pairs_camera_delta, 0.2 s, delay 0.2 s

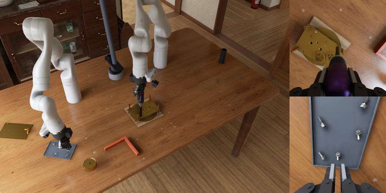R -394 252 1391, 17 72 67, 5 -69 72, 8. L -22 -13 1438, 0 72 69, -37 64 -67, 33. Camera 1194, 0 -72 -69

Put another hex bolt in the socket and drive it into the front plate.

R: position x=+1 y=+15 z=+16 rotation rx=+0.0 ry=+0.1 rz=+0.0 grip=+1 | L: position x=+0 y=+1 z=+1 rotation rx=-0.1 ry=+0.0 rz=+0.0 grip=-33
